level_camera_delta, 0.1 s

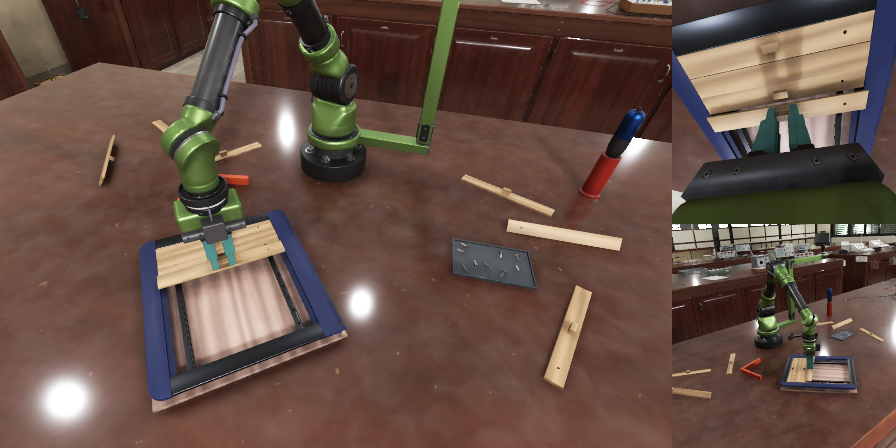R -186 459 430, 0 100 1, 91 -1 41, 17. Camera 508, 2 66 75, 100 -2 0

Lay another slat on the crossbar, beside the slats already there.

R501504500500500498483
